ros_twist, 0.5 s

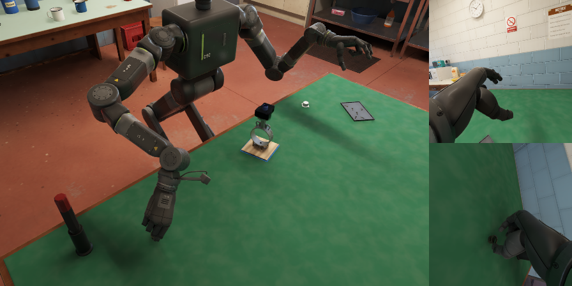R 487 -591 38, -25 -28 -93, 75 -66 0, 20, tips 15 22 124, 15 71 125, 6 44 74, -10 41 66, -21 39 59. L 529 339 287, 74 -30 -60, -67 -41 -62, 80, tips 15 1 124, 24 -94 125, 6 -94 125, -10 -40 66, -21 -39 60. Base. Camera 1007 -841 835, -57 52 -64, 67 74 0

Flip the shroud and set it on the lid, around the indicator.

right_twist: {linear: {x: -0.014, y: -0.011, z: -0.044}, angular: {x: 0.01, y: 0.01, z: 0.02}}
right_gripper: {position: 0.021}
right_thumb: {thumb_x: 0.000, thumb_y: 0.000, thumb_z: 0.000}
right_index: {index_x: 0.000, index_y: 0.000, index_z: 0.000}
right_middle: {middle_x: 0.000, middle_y: 0.000, middle_z: 0.000}
right_ring: {ring_x: 0.000, ring_y: 0.000, ring_z: 0.000}
right_little: {little_x: 0.000, little_y: 0.000, little_z: 0.000}
left_twist: {linear: {x: 0.000, y: 0.000, z: 0.000}, angular: {x: 0.00, y: 0.00, z: 0.00}}
left_gripper: {position: 0.080}
left_thumb: {thumb_x: 0.000, thumb_y: 0.000, thumb_z: 0.000}
left_index: {index_x: 0.000, index_y: 0.000, index_z: 0.000}
left_middle: {middle_x: 0.000, middle_y: 0.000, middle_z: 0.000}
left_ring: {ring_x: 0.000, ring_y: 0.000, ring_z: 0.000}
left_little: {little_x: 0.000, little_y: 0.000, little_z: 0.000}
cmd_vel: {linear: {x: 0.000, y: 0.000}, angular: {z: 0.000}}
